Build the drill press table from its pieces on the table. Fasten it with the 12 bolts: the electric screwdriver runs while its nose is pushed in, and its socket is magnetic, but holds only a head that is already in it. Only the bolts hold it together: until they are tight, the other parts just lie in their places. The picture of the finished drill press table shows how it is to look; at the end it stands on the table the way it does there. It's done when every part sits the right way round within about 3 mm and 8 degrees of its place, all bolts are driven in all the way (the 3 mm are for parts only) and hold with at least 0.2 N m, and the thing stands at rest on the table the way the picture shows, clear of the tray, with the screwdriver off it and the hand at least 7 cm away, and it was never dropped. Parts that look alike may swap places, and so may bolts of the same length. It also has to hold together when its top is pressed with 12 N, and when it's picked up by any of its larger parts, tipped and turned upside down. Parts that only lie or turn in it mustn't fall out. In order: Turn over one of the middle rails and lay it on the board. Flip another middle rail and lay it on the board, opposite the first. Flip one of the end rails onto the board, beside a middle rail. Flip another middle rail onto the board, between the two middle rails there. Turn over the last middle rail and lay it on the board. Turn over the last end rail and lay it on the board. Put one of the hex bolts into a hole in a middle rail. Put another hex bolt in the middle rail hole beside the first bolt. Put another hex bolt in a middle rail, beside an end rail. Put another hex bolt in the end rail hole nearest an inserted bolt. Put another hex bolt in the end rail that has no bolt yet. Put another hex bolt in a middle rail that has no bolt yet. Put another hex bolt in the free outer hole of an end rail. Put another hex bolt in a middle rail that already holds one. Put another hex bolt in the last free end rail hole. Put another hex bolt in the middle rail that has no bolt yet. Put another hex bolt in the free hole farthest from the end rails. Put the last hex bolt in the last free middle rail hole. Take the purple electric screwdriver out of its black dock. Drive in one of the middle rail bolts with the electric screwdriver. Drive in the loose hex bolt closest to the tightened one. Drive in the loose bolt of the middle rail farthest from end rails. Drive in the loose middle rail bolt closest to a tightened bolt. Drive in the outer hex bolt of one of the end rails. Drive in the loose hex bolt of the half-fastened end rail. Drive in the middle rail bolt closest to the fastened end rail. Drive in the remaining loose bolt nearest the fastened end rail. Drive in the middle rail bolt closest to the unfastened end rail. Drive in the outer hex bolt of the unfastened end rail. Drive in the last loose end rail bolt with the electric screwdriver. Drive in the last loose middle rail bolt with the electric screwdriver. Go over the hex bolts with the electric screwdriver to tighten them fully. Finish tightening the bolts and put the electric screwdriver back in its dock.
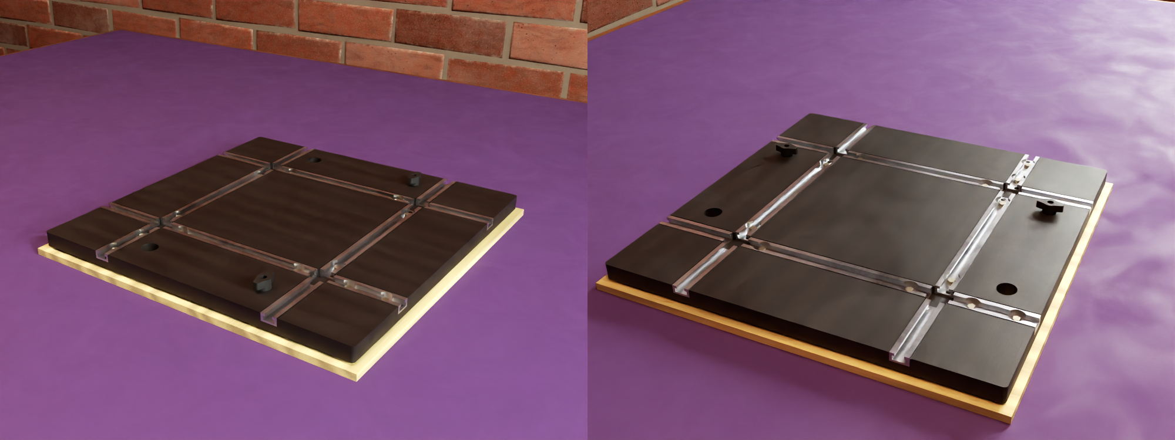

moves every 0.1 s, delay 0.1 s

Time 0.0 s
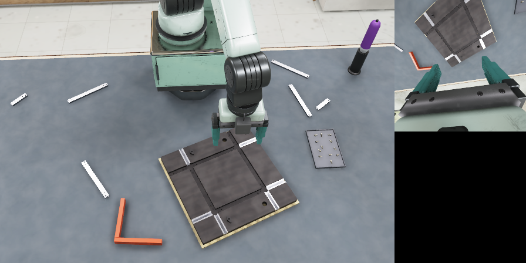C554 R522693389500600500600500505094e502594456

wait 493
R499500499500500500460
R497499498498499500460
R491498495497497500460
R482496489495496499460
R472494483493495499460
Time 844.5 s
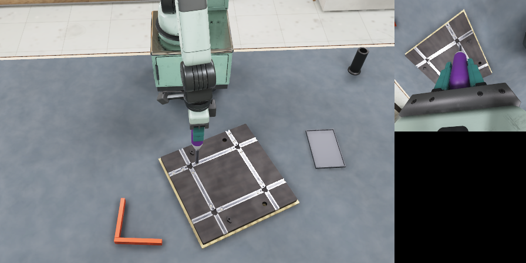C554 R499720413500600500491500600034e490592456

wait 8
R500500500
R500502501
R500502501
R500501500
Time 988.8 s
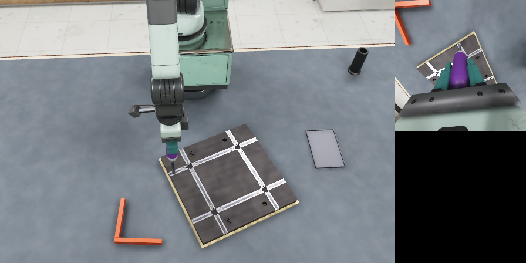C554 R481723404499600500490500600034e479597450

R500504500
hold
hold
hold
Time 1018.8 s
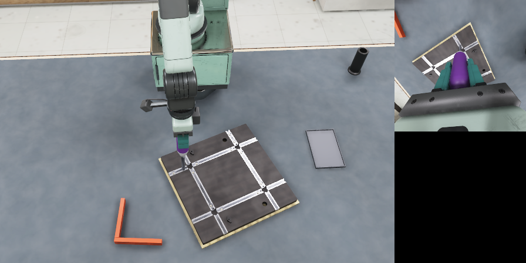C554 R488721408500600500491500600034e483595453

R500504500
R500505500
R500506501
R500506501
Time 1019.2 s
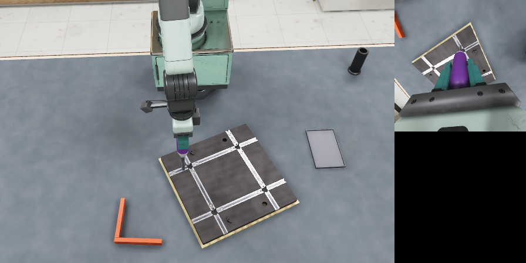C554 R488722408499600500491500600034e484595452

R500506500
hold
hold
hold
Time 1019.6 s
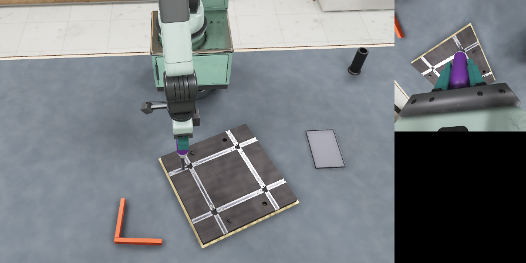C554 R488723408499600500490500600034e483596451

hold
hold
hold
R500503501
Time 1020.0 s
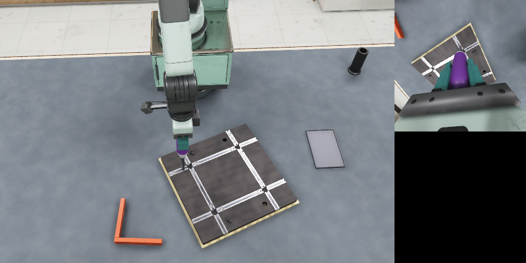C554 R488723408499600500491500600034e483596451

R500501501
R501500500
R501500500
hold
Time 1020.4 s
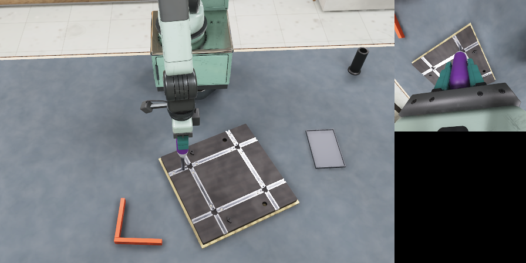C554 R488722408499600500491500600034e484595452

R501504500
R501506500
R501506501
hold
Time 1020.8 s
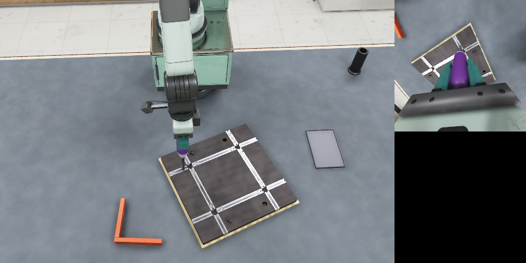C554 R488723408499600500490500600034e484596451

hold
hold
hold
R500503501
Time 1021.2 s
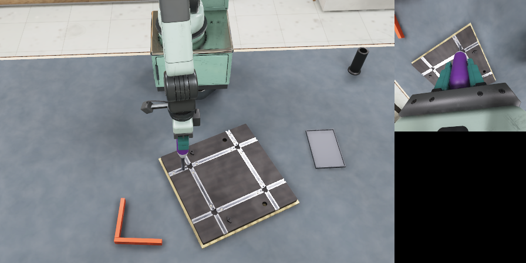C554 R488723408499600500491500600034e484595451

R500501501
R501499500
R501498500
R501501500
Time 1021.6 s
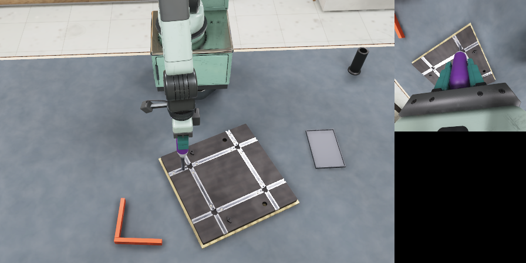C554 R488722408499600500491500600034e483595452

R501504500
R501505500
R500505501
hold
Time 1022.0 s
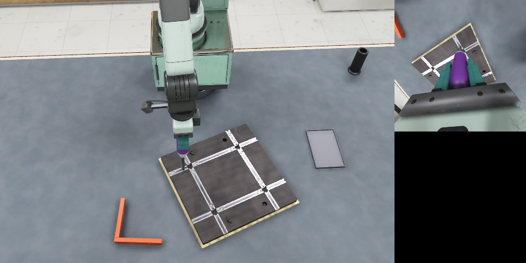C554 R488723408499600500491500600034e484595451

hold
R501503500
hold
hold
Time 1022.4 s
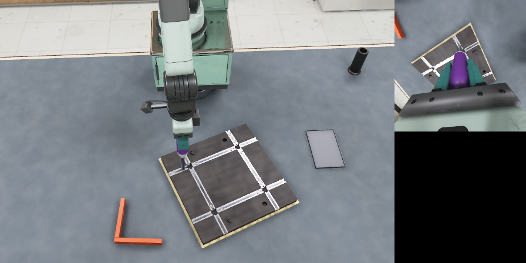C554 R488723408499600500491500600034e484595451

hold
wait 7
R501499501
R500493500
R498485499
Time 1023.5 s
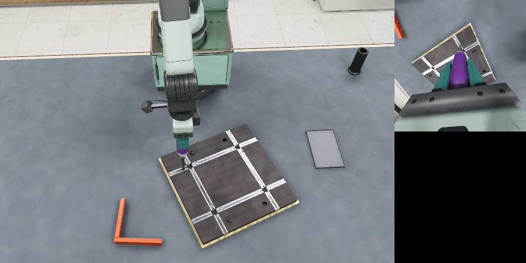C554 R488722408499600500491500600034e483595452

R495478497
R490483493
R486492491
R490500494
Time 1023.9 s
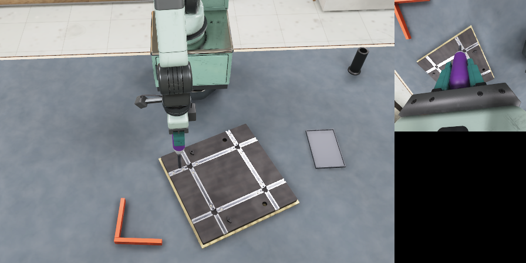C554 R484715405500600500491500600034e481593456

R494502497
R498501499
hold
hold
hold
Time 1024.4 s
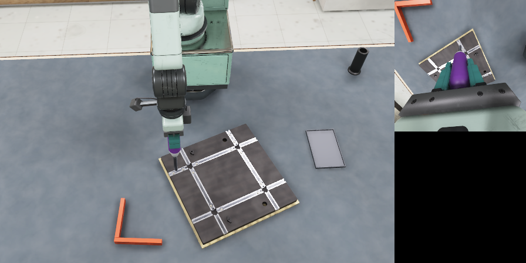C554 R483716405500600500491500600034e480593455

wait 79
R501498500
R502494501
R506493503
R512500507
R514507509
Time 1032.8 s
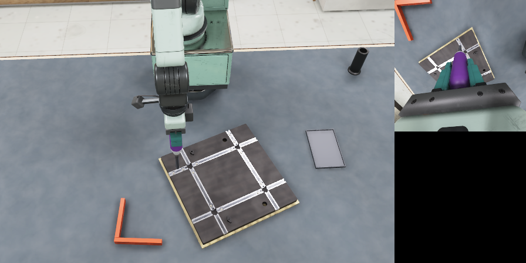C554 R486715406500600500491500600034e481592456

R509509506
R505507502
R502506501
R500505500
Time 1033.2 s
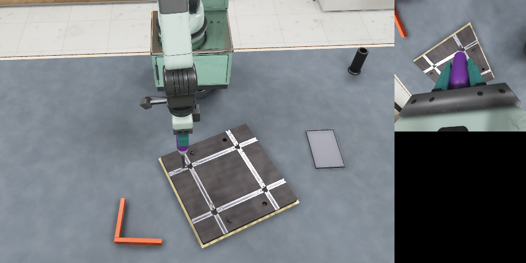C554 R489719408500600500491500600034e483594454

R499504500
R500504500
R500503501
R500503500
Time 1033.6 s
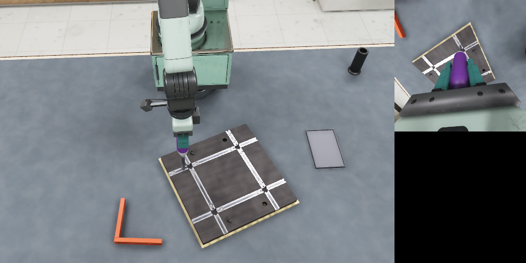C554 R489721408500600500491500600034e483594453

R499505500
R500506501
R500506501
R500505501
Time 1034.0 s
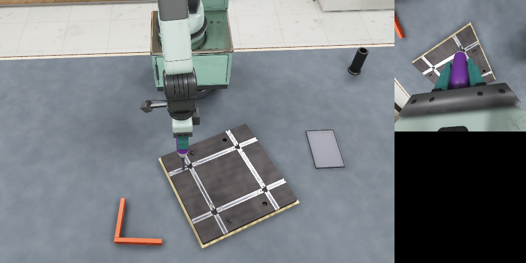C554 R488722408499600500491500600034e483595452

R500506501
R500505500
R501504500
hold
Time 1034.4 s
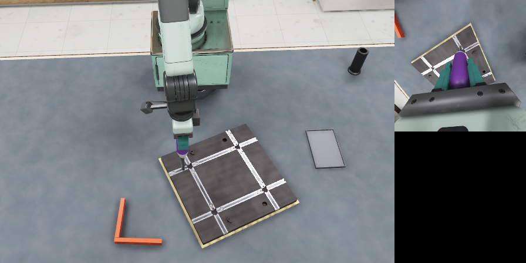C554 R488723408499600500491500600034e483596451

hold
hold
hold
hold
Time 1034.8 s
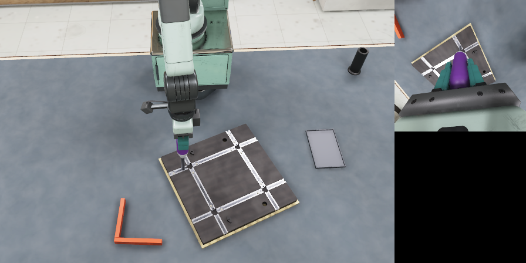C554 R488723408499600500491500600034e483596451

hold
hold
hold
hold
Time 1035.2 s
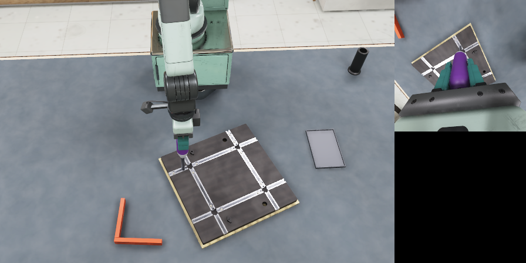C554 R488723408499600500491500600034e483596451

hold
hold
hold
hold
